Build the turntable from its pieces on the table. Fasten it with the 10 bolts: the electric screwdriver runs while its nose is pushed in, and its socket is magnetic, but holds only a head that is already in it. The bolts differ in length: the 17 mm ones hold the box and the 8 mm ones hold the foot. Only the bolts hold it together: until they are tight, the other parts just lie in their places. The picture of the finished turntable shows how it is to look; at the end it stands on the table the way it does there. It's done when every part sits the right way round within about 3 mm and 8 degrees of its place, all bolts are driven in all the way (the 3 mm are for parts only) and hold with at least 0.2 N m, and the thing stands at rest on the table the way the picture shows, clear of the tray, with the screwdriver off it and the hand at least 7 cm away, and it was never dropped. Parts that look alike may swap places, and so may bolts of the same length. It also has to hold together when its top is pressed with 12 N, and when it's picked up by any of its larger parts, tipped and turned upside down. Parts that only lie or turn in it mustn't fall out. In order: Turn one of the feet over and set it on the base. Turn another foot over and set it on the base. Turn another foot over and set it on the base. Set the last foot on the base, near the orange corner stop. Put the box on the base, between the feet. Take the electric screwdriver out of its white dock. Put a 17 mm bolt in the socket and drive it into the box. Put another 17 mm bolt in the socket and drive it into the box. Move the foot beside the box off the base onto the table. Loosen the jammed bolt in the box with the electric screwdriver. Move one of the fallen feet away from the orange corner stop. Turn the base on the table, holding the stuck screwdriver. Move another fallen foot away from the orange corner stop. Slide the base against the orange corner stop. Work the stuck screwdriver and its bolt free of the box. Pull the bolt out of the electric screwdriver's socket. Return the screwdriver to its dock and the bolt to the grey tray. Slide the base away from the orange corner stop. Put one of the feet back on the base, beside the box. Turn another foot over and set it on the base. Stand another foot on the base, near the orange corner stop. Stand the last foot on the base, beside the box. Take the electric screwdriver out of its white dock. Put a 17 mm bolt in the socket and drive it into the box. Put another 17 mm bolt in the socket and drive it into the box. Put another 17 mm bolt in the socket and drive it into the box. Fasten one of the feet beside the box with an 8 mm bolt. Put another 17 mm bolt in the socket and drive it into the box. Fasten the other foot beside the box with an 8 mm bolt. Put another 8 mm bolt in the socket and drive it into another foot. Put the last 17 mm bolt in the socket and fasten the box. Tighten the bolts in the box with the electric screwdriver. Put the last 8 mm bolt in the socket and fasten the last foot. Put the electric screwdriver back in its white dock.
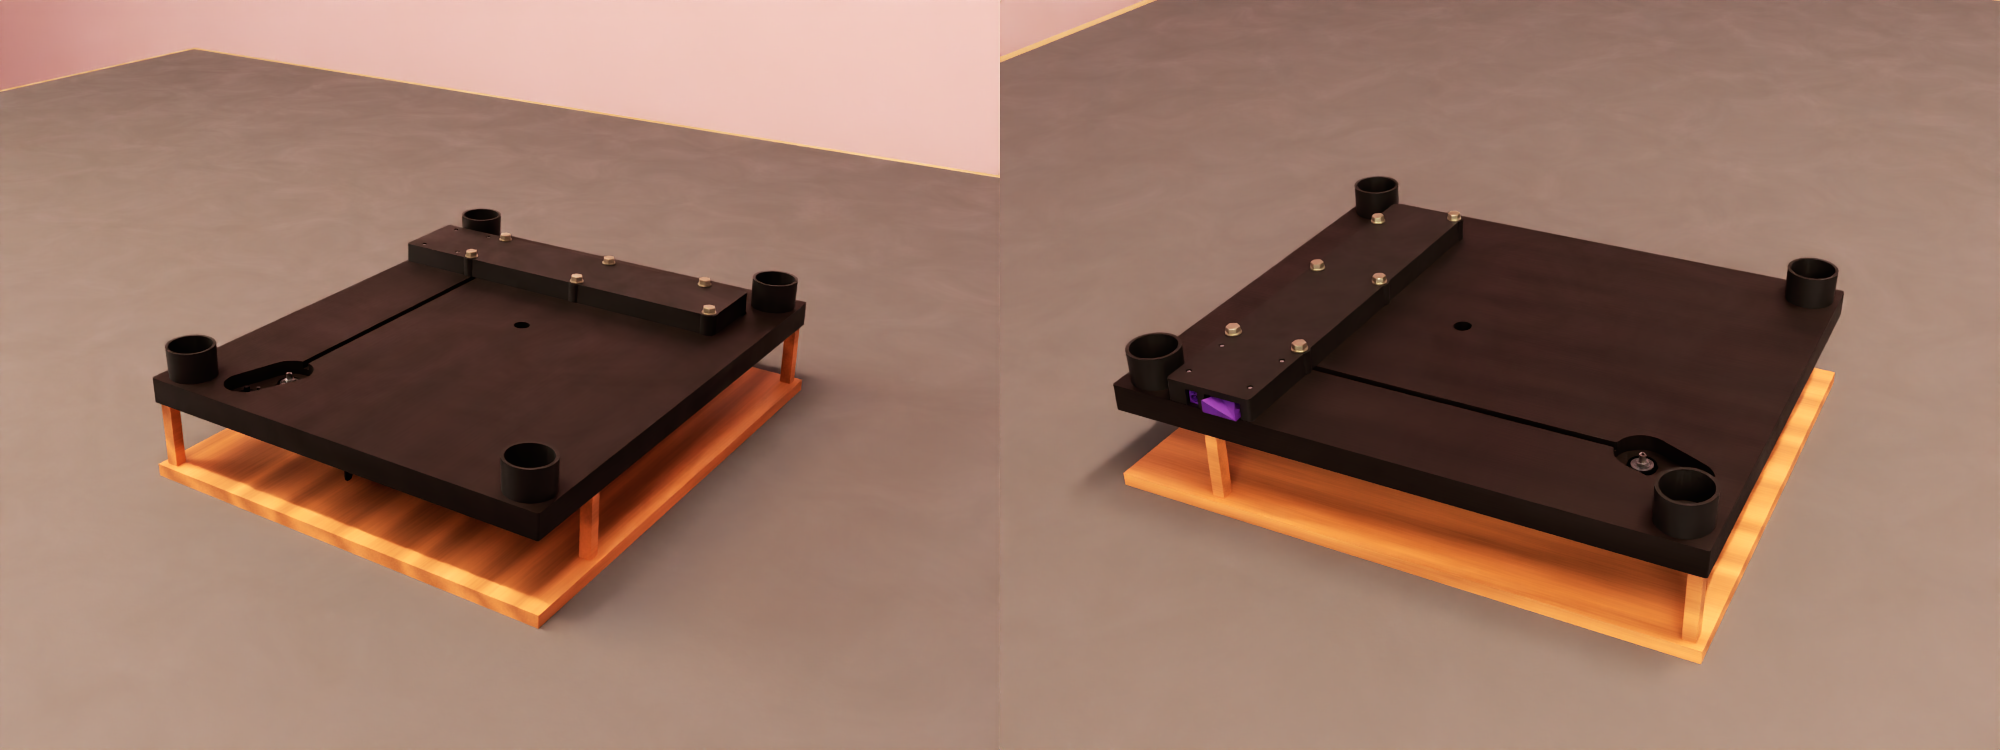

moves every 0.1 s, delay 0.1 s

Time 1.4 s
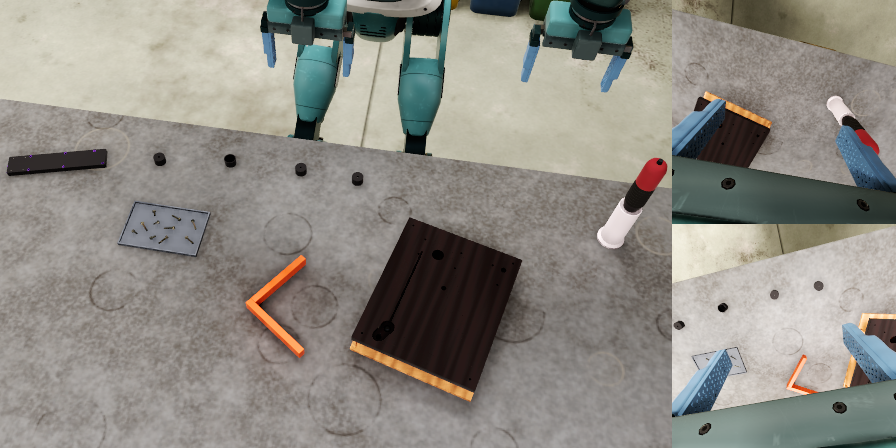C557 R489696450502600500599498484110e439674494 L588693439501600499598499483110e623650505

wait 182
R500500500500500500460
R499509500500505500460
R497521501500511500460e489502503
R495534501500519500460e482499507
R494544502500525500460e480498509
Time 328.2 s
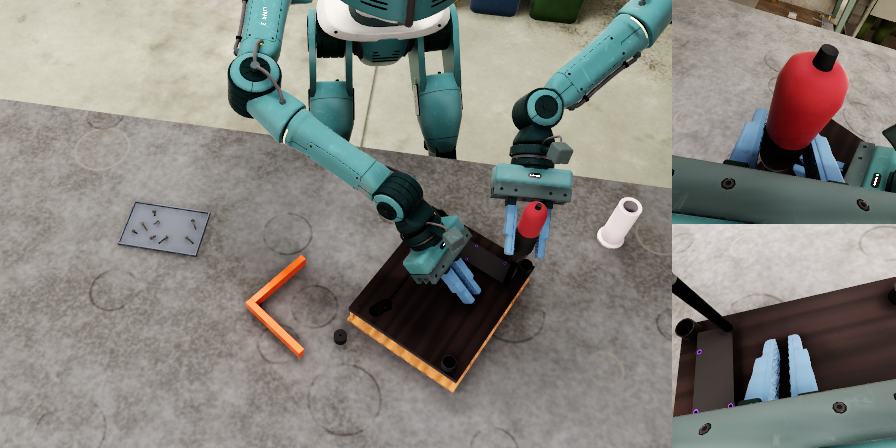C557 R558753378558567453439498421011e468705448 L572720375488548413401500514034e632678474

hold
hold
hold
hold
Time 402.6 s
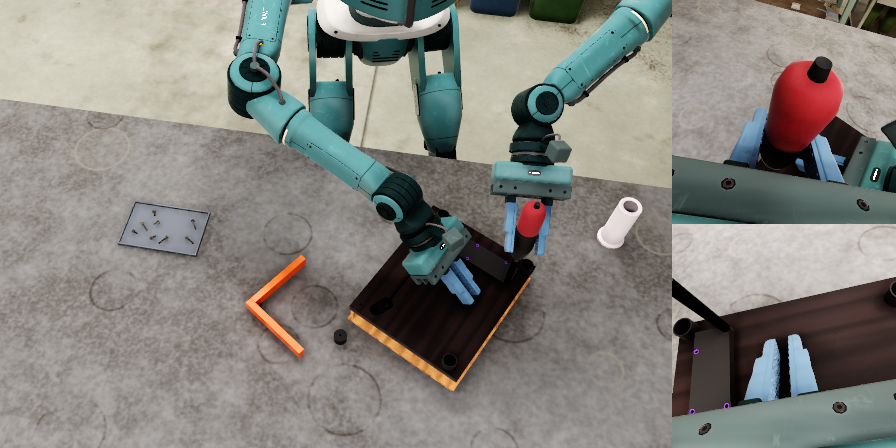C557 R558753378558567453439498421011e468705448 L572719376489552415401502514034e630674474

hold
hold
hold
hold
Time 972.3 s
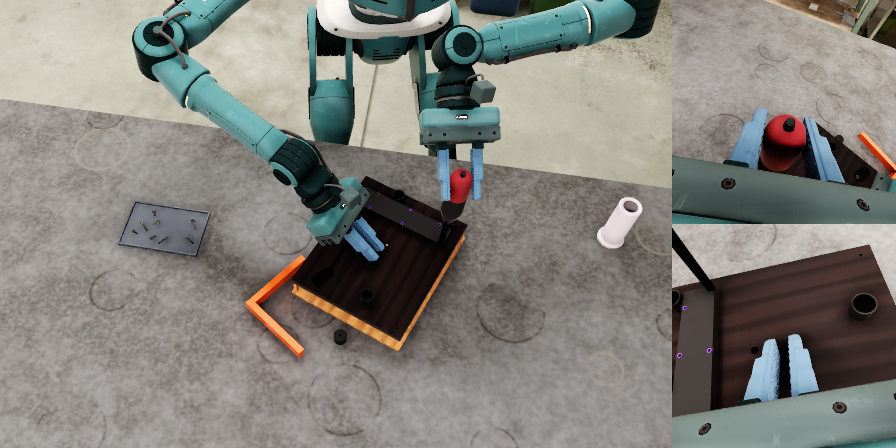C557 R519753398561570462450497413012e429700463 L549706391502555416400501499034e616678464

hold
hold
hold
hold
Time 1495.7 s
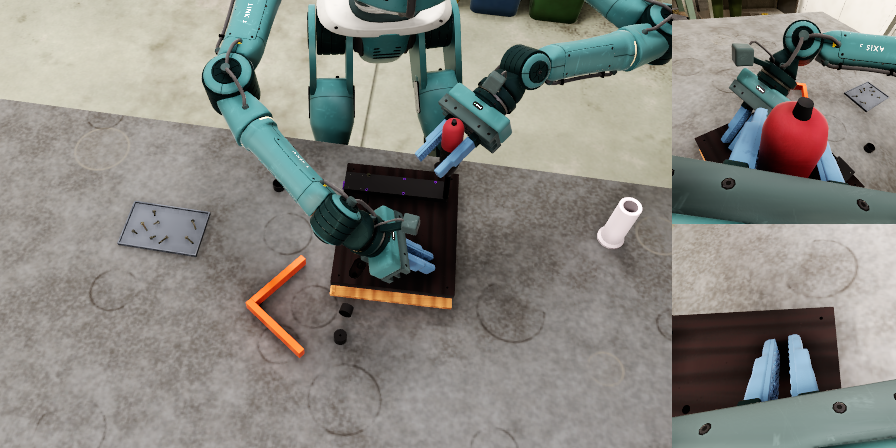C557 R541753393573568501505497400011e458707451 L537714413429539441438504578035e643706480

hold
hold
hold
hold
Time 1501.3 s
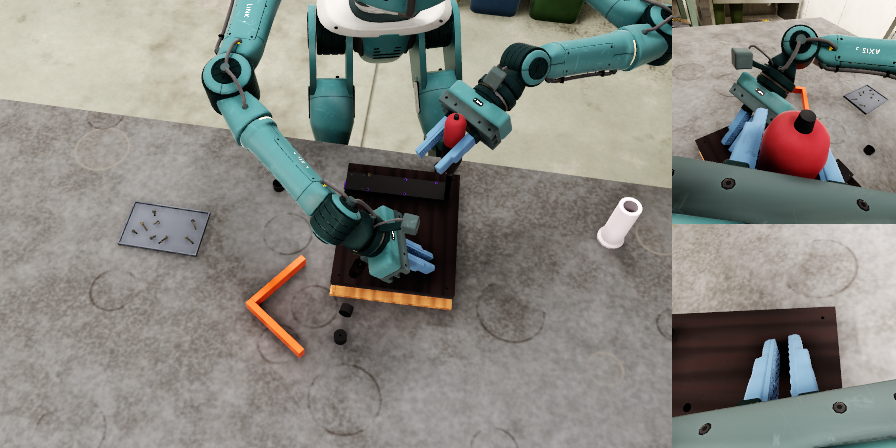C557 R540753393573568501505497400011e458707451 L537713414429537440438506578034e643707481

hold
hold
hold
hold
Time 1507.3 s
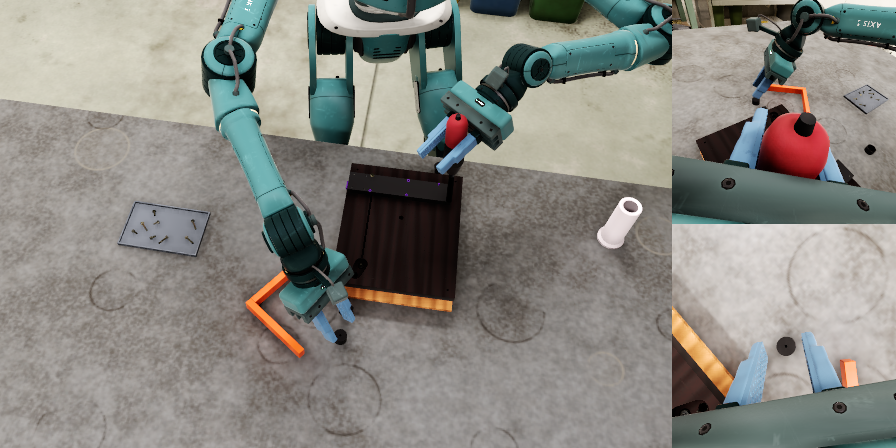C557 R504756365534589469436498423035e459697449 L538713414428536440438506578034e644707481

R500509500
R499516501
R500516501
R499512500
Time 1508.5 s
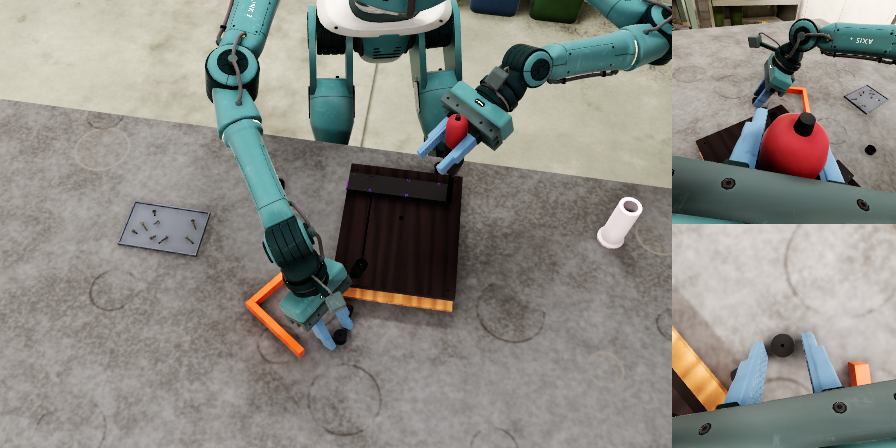C557 R503764366534589469436498423035e459702450 L538713414428536440438506578034e644707481

hold
hold
hold
hold
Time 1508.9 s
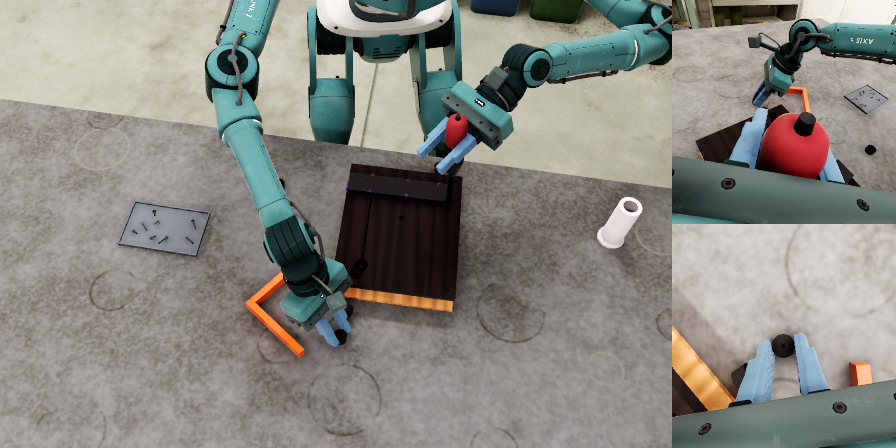C557 R504764366534589469436497423021e459702450 L538713414428536440438507578034e644707481

hold
hold
hold
hold
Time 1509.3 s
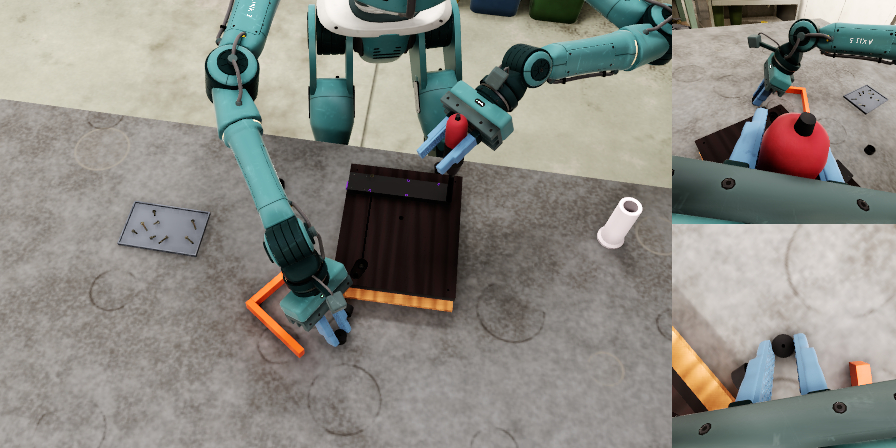C557 R504764366534589469436498423021e459702450 L538713414428536440438506578034e644707481

hold
hold
hold
R500500500
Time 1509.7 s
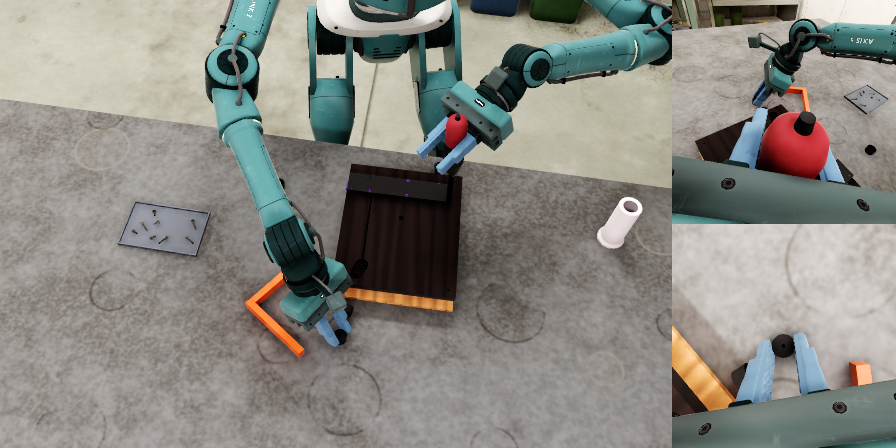C557 R504764366534589469436497423021e459702450 L538713414428536440438507578034e644707481

R500492500
R499481500500499500500
R495474507500494500500
R489474519501487500500
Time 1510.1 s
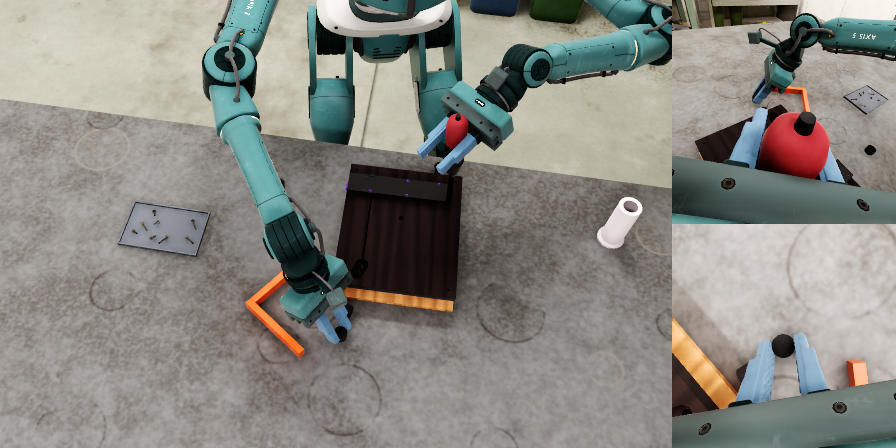C557 R503759366534589469437497422021e456698450 L538713414428536440438506578034e644707481

R481478531501479500500e462485512
R476483540500473500500
R473488545501469500500
R473490548501468500500
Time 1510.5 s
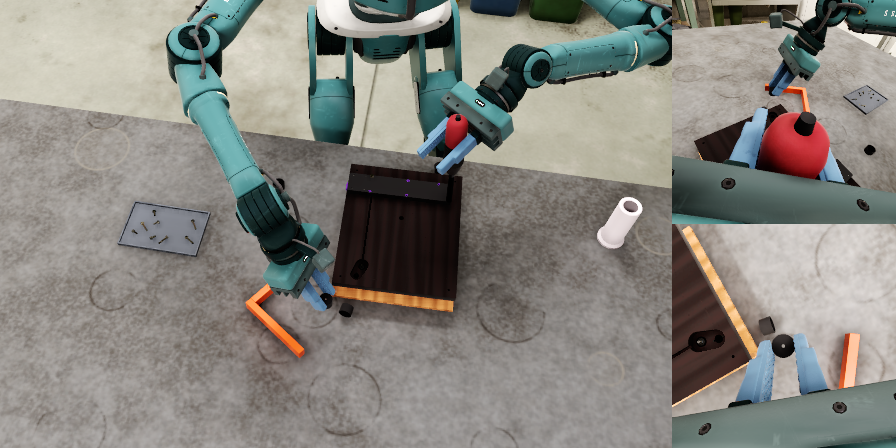C557 R494750381542589482466496406021e438693457 L538713414428536440438506578034e644707481

R473494548501468500500
R471496548501467500500
R470501548501467500500
R470506547501468500500
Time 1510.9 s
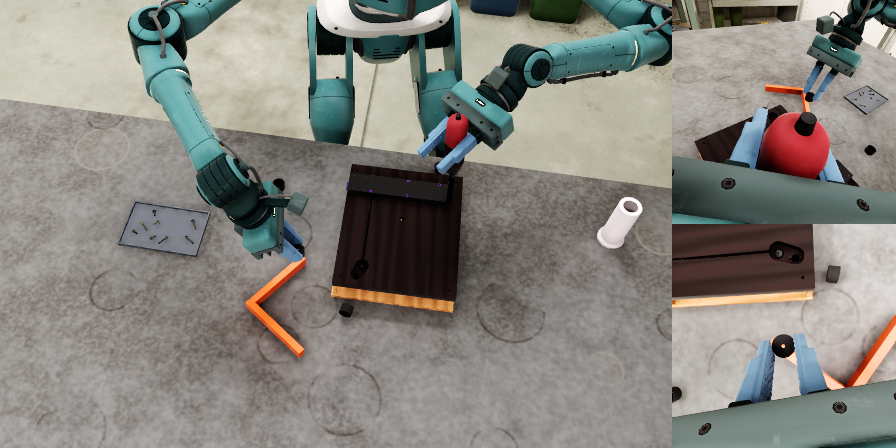C557 R481747401545589503514496401021e425694467 L538713414428536440438506578034e644707481

R470510547501468500500
R471512546502468500500e483501518
R473513542502470500500
R475515538501473500500
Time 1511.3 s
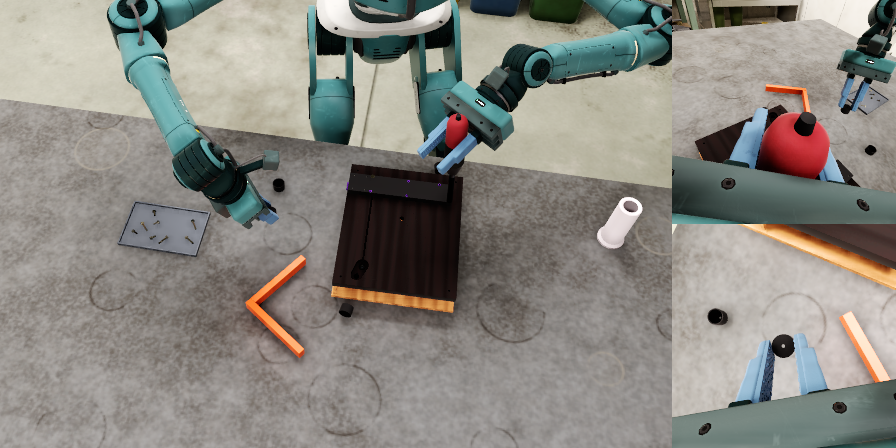C557 R470750419540589522553497415021e418695473 L538713414428536440438507578034e644707481

R480519527501481500500
R487521516501488500500
R494521507500494500500
R498520502
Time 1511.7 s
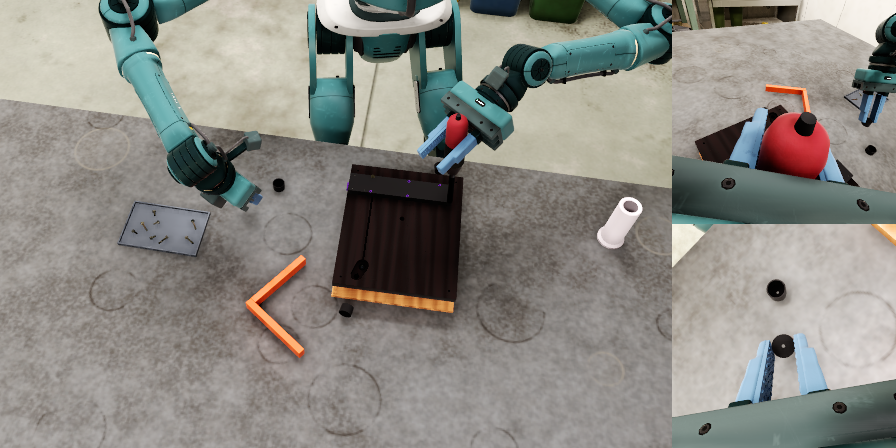C557 R461759431532589534576497436021e414697478 L538713414428536440438507578034e644707482

R499514501
hold
R500501499
hold
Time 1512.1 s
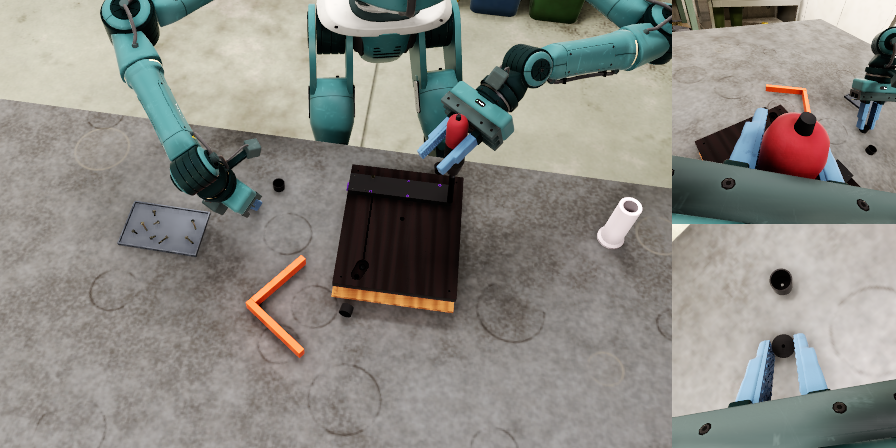C557 R461763432532589533577497436021e414698478 L538713414428536440438507578034e644707482

hold
hold
hold
hold
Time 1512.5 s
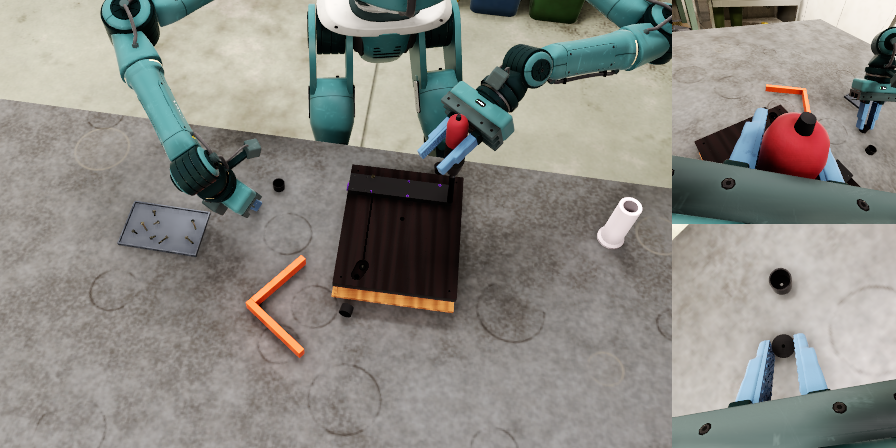C557 R461763432532589533577497436021e414698478 L538713414428536440438507578034e644707482

R500501500
R500503500
R500505500
R500505499
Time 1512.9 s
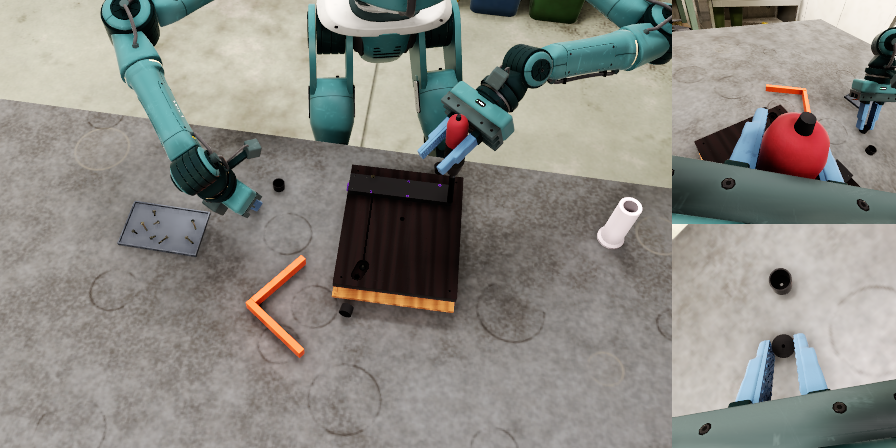C557 R461764432532589533577497436021e414699478 L538713414428536440438507578034e644707482

R500503499
R500502499
R500502499500500500515
R500502499500500500512
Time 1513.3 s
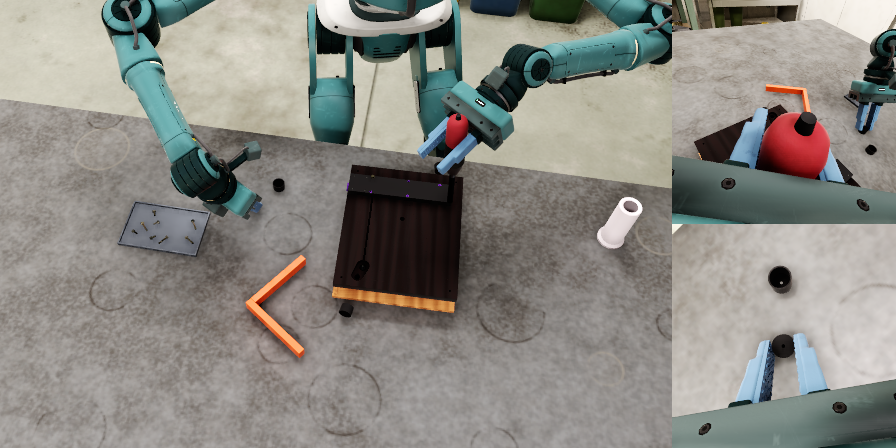C557 R461764432532589534577497436021e415699478 L538713414428536440438507578034e644707482

hold
hold
hold
hold
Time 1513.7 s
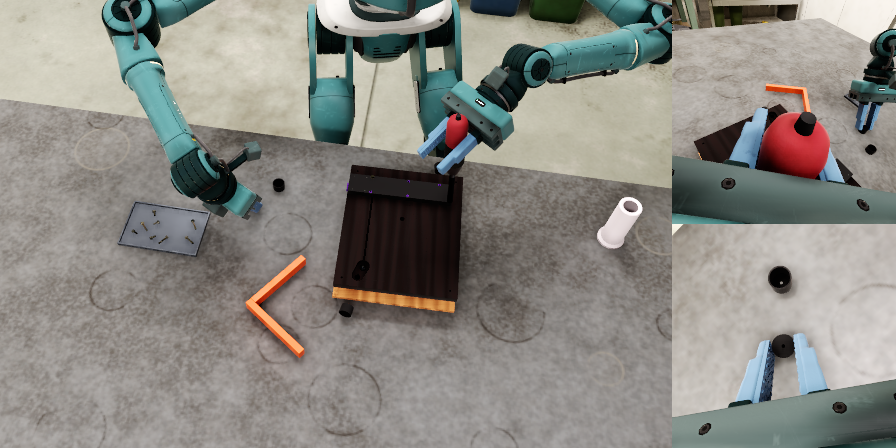C557 R461765432532589534577497436026e415699478 L538713414429536440438507578034e644706481

hold
hold
hold
hold
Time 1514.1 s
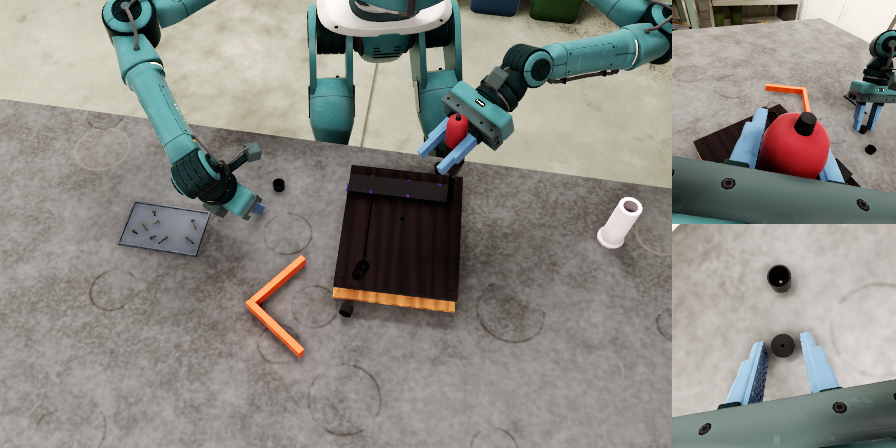C557 R461765431532589534577497436033e415699478 L538713414428536440438507578034e644706481

hold
hold
hold
hold
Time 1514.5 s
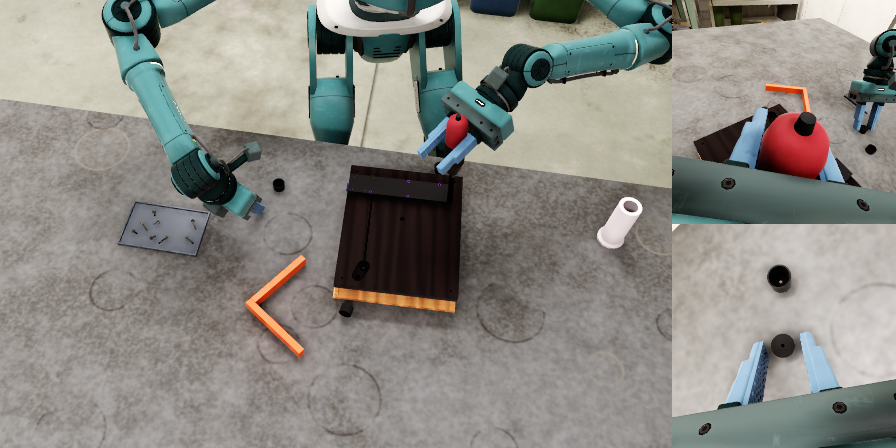C557 R461765431532589534577497436033e415699478 L538713414429536440438507578034e644706481

hold
hold
hold
hold
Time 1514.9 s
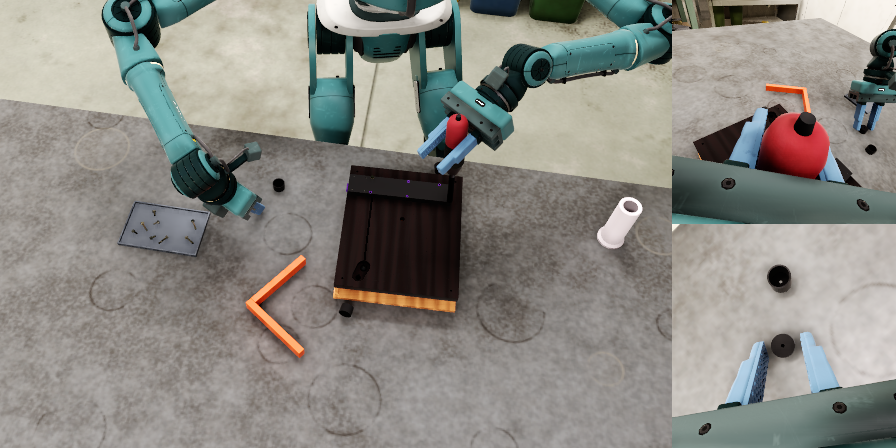C557 R461765431532589534577497436033e415699478 L538713414429536440438507578034e644706481

hold
hold
hold
hold
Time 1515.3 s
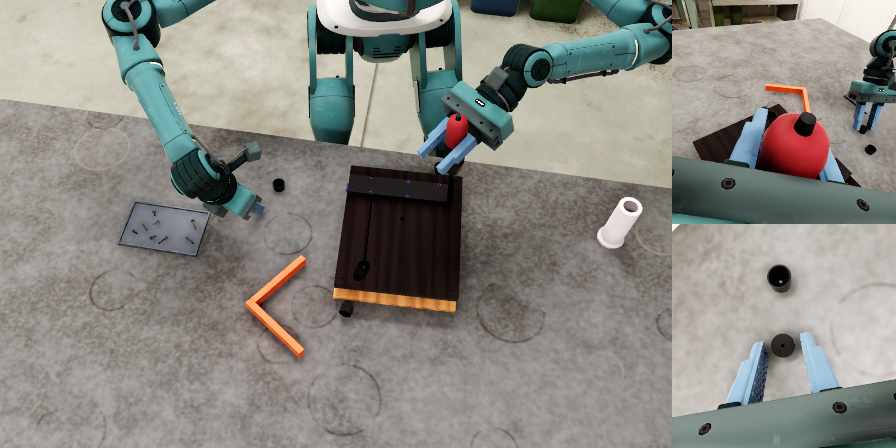C557 R461765431532589534577497436033e415699478 L538713414428536440438506578034e644706481

hold
hold
hold
hold
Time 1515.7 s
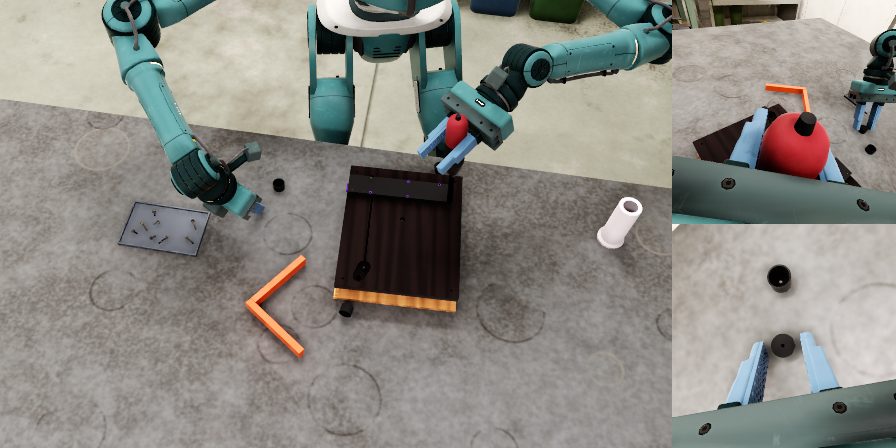C557 R461765431532589534577497436033e415699478 L538713414429536440438507578034e644706481

hold
hold
hold
hold
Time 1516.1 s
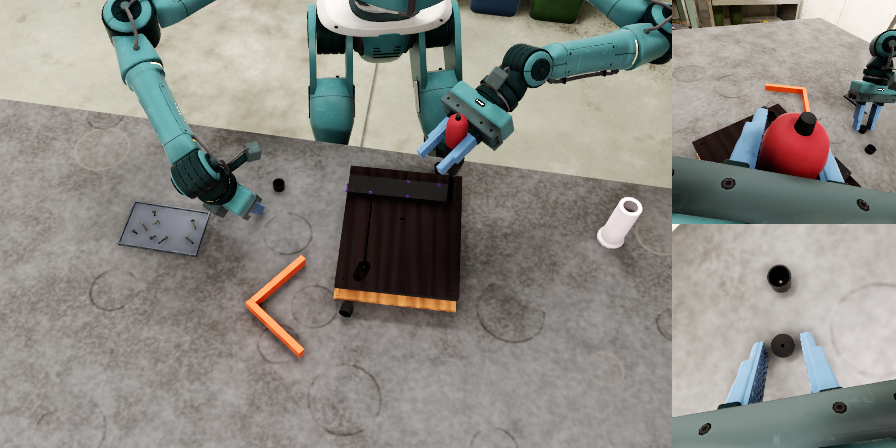C557 R461765431532589534577497436033e415699478 L538713414428536440438506578034e644706481

hold
hold
hold
hold
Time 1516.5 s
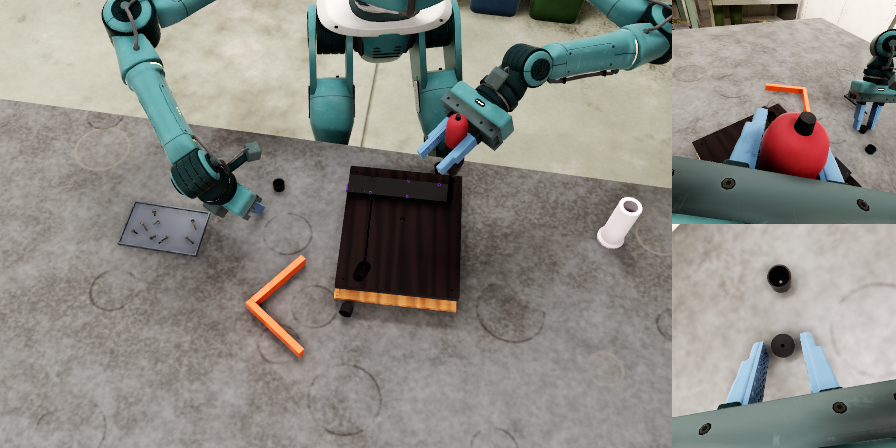C557 R461765431532589534577497436033e415699478 L538713414429536440438507578034e644706481

hold
hold
L500503498
hold
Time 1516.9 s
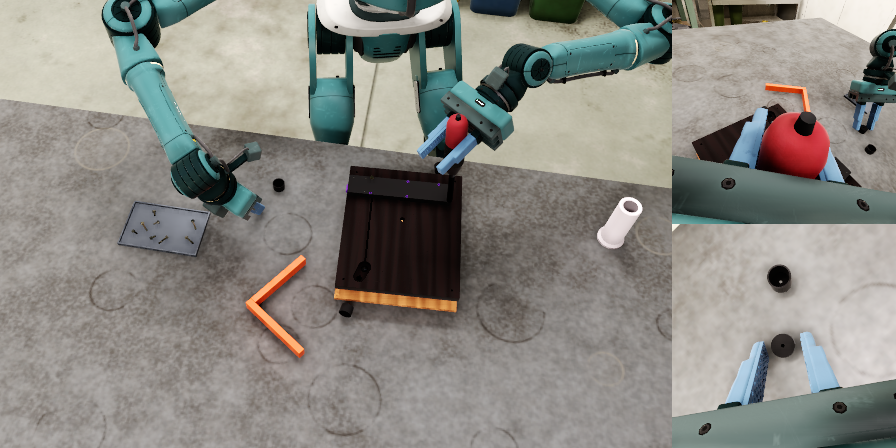C557 R461765431532589534577497436033e415699478 L538713414429536440438506578034e644706481

hold
hold
hold
L500503498
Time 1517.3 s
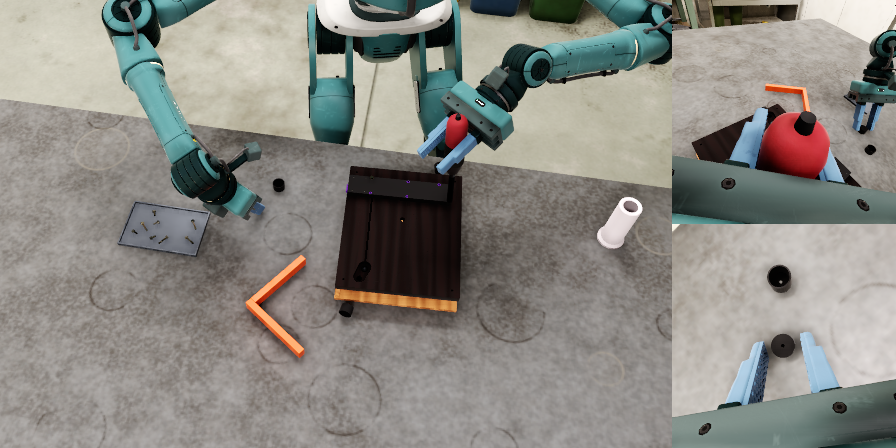C557 R461765432532589534577497436033e415699478 L538713414428536440438507578034e644707482

hold
hold
hold
hold
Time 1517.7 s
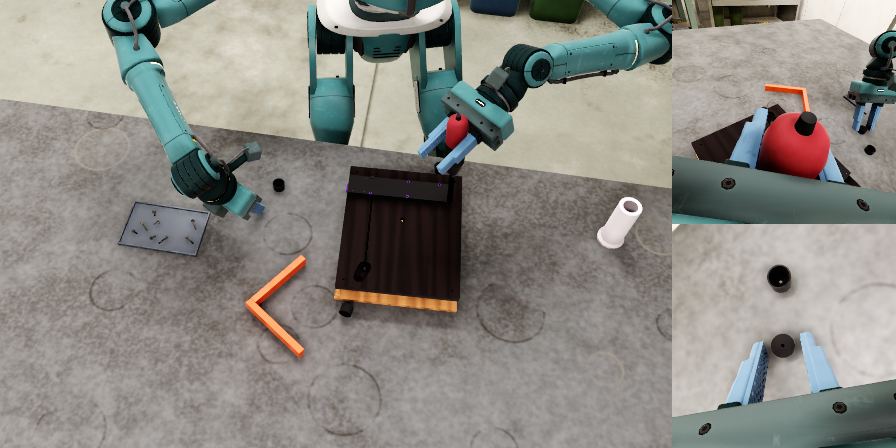C557 R461765431532589534577497436033e415699478 L538713414428536440438506578034e644707482

hold
hold
hold
hold
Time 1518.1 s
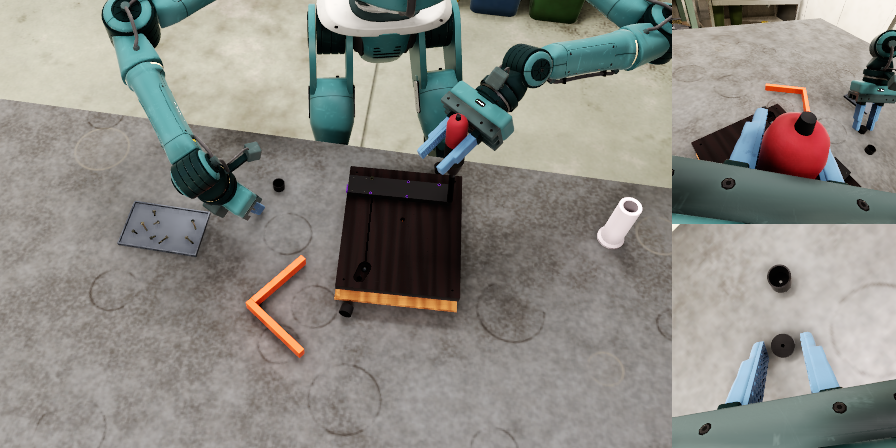C557 R461765431532589534577497436033e415699478 L538713414428536440438506578034e644706481

hold
hold
hold
hold
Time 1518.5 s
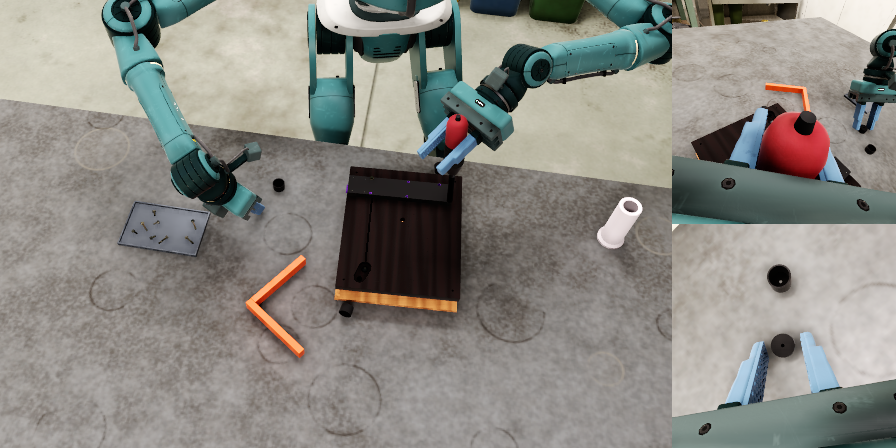C557 R461765431532589534577497436033e415699478 L538713414429537441438506578034e644706481

hold
hold
hold
hold
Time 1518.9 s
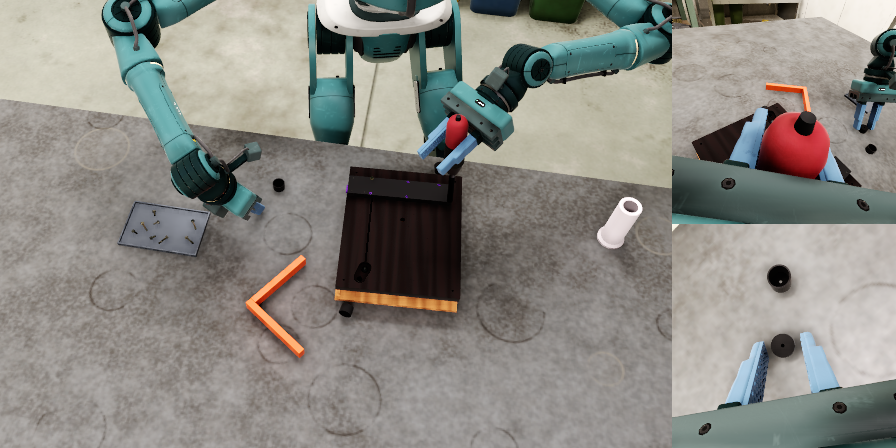C557 R461765431532589534577497436033e415699478 L538713414429537440438506578034e644706481

hold
hold
hold
hold
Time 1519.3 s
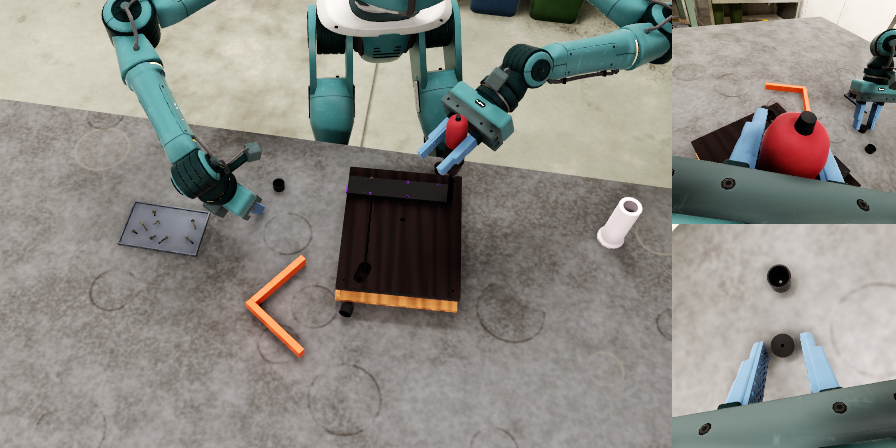C557 R461765431532589534577497436033e415699478 L538713414429537440438506578034e644706481

hold
hold
hold
hold
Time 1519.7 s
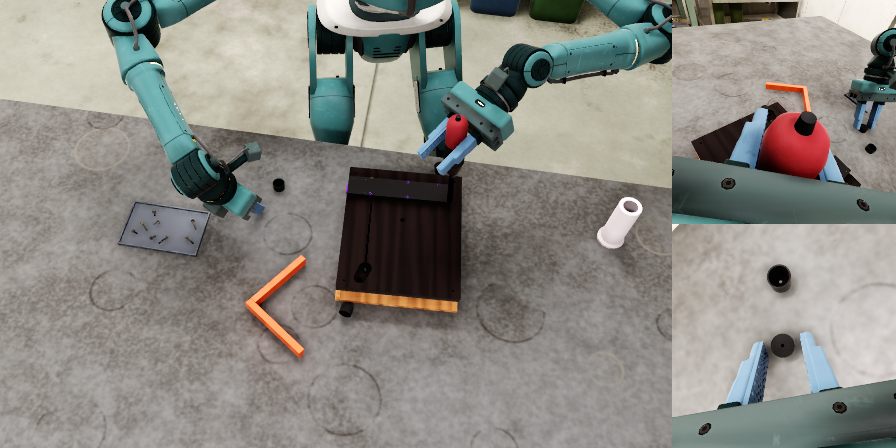C557 R461765431532589534577497436033e415699478 L538713414429537441438506578034e644706481

hold
hold
hold
hold
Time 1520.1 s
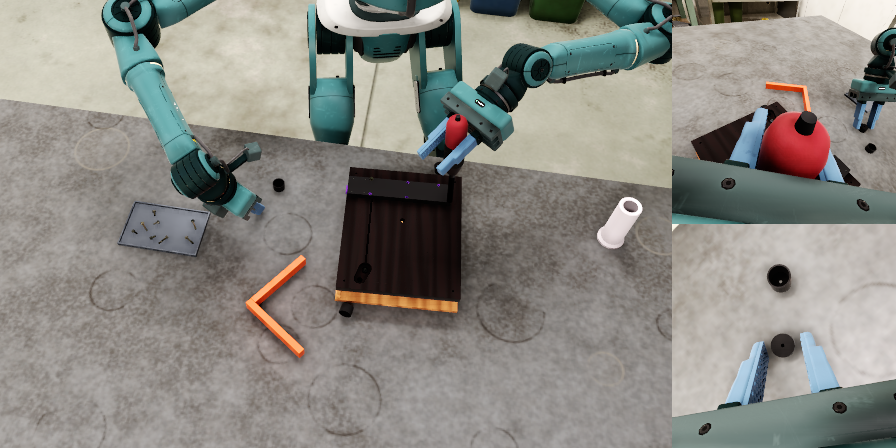C557 R461765431532589534577497436033e415699478 L538713414429538441438506578034e644706481

hold
hold
hold
hold
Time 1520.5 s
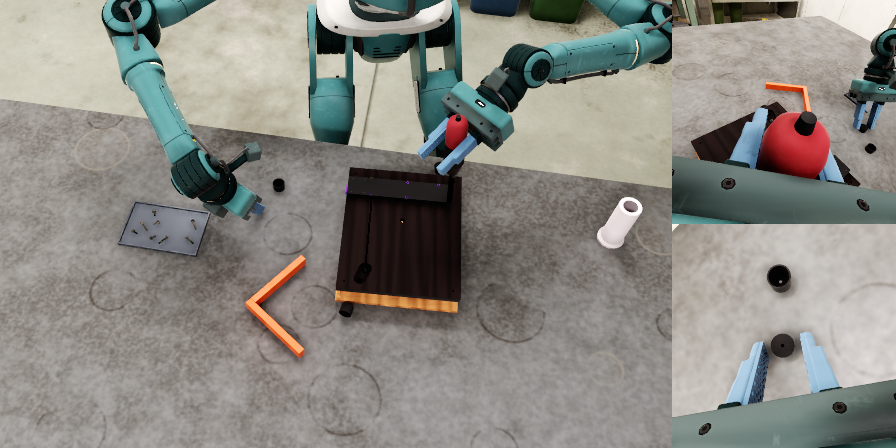C557 R461765431532589534577497436033e415699478 L538713414429537441438506578034e644706481

hold
hold
hold
hold
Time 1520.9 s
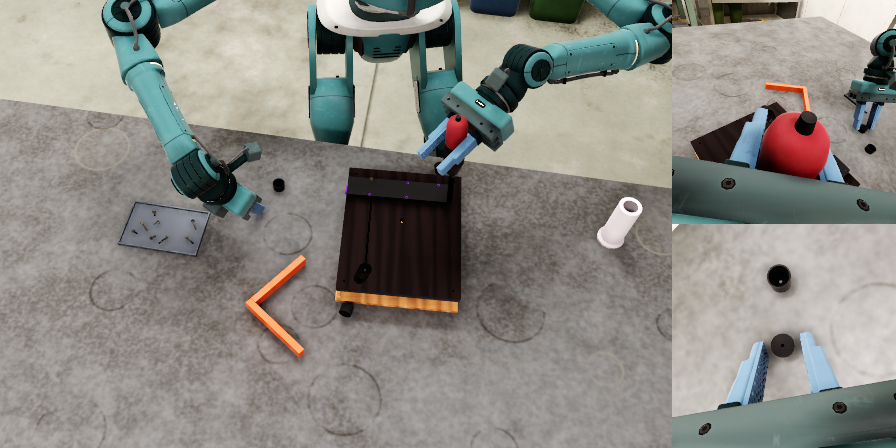C557 R461765431532589534577497436033e415699478 L538713414429537441438506578034e644706481

hold
hold
hold
hold
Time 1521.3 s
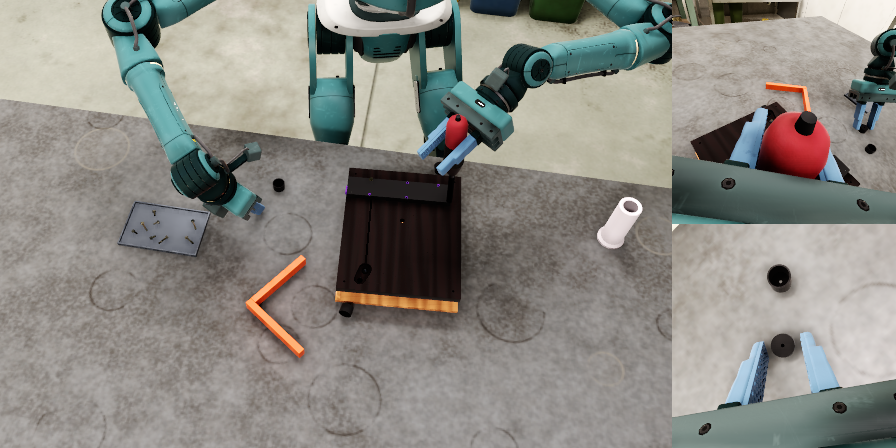C557 R461765431532589534577497436033e415699478 L538713414429537441438506578034e644706481

hold
hold
hold
hold
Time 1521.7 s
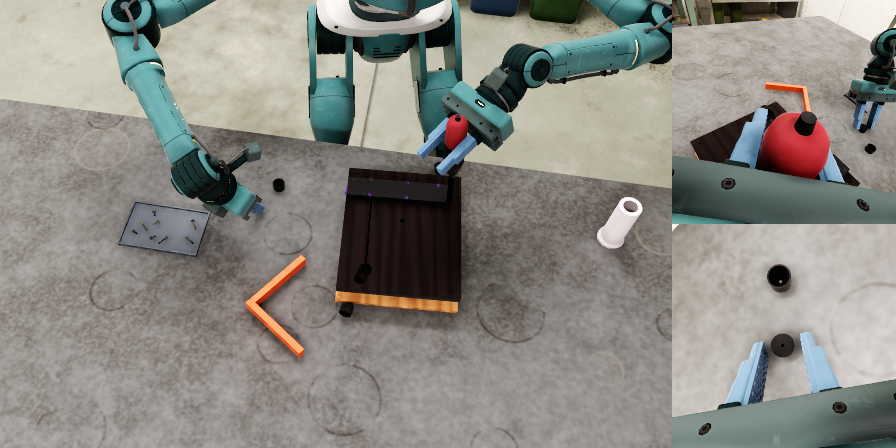C557 R461765431532589534577497436033e415699478 L538713414429537441438506578034e644706481

hold
hold
hold
hold
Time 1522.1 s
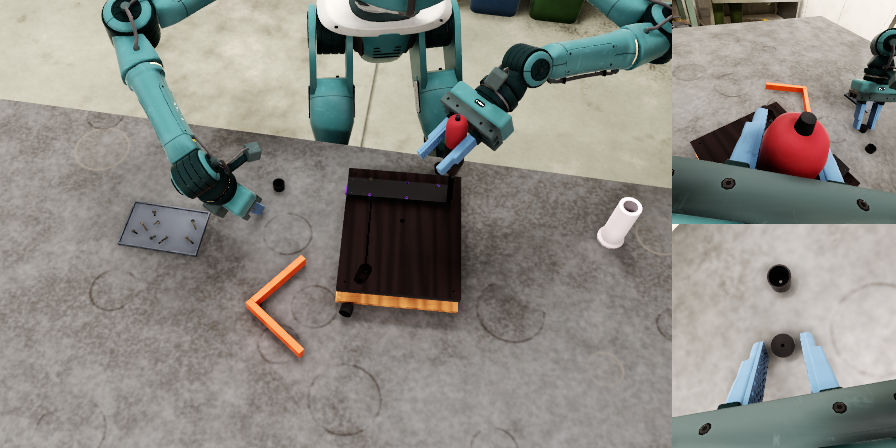C557 R461765431532589534577497436033e415699478 L538713414429537441438506578034e644706481

hold
hold
hold
hold
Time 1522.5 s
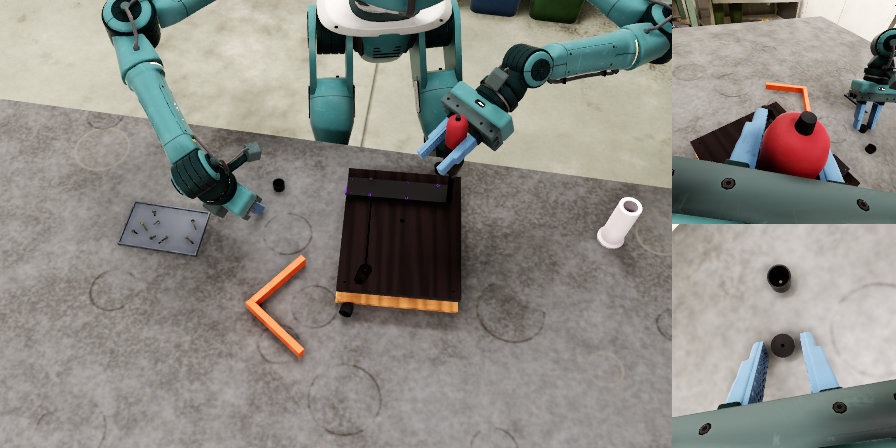C557 R461765431532589534577497436033e415699478 L538713414429537441438506578034e644706481

hold
hold
hold
hold
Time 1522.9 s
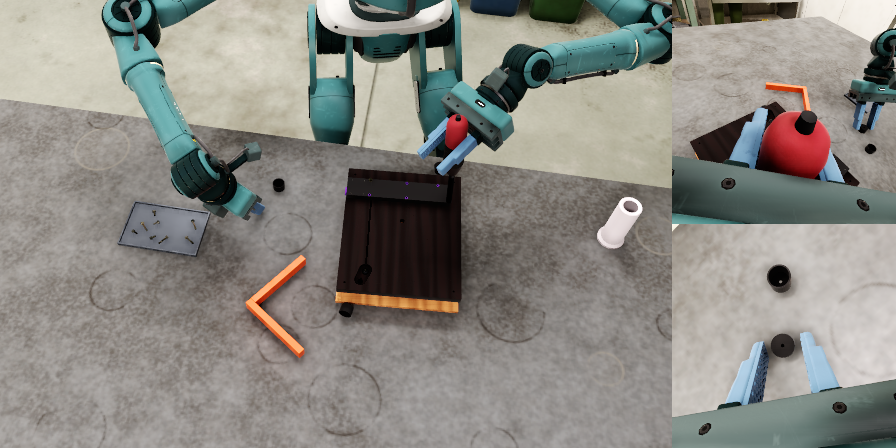C557 R461765431532589534577497436033e415699478 L538713414429537441438506578034e644706481

hold
hold
hold
hold
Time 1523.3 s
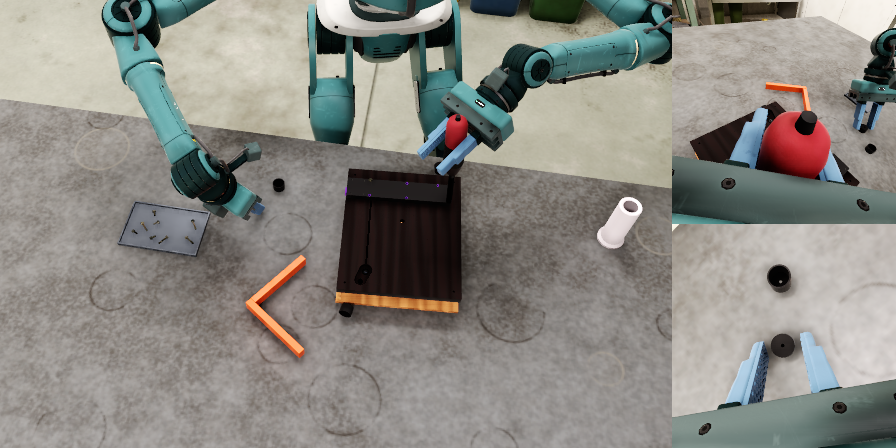C557 R461765431532589534577497436033e415699478 L538713414429537441438506578034e644706481

L502502501
L502502502
L503503503
L503503504
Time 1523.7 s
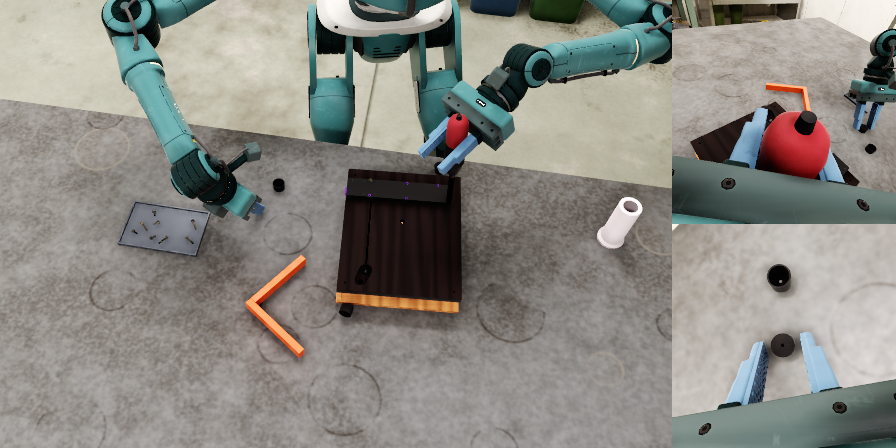C557 R461765431532589534577497436033e415699478 L538713414428537440438506578033e644706482

L503503504
L504503504
L504503505
L504504506
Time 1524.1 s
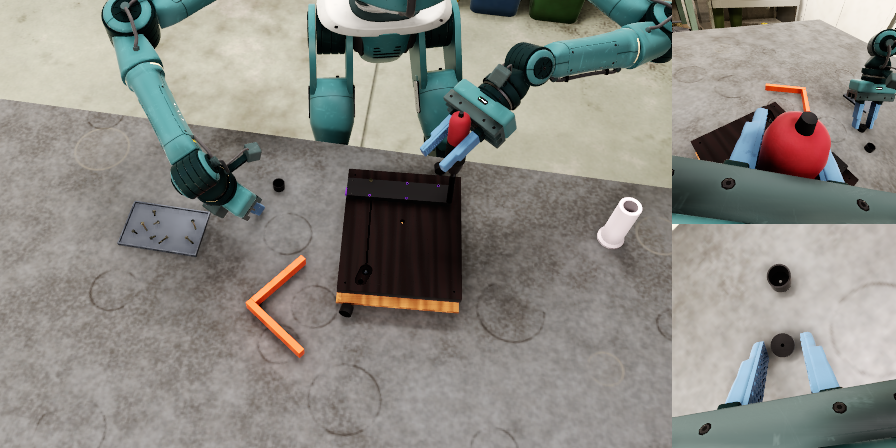C557 R461765431532589534577497436033e415699478 L540713416428535440438507578034e646707483

R500500500 L504504506
L504504506
L504503506
L503503505
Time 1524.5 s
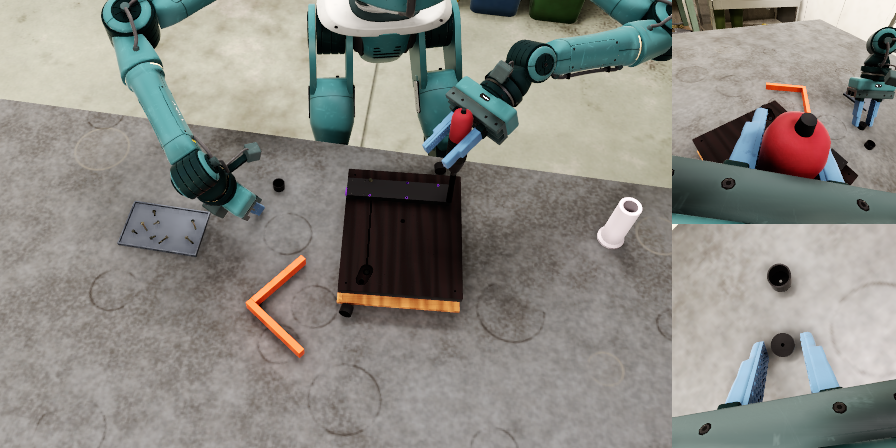C557 R461765431532589534577497436033e415699478 L541713417428535440438508578034e647707485

L502503504
hold
hold
hold
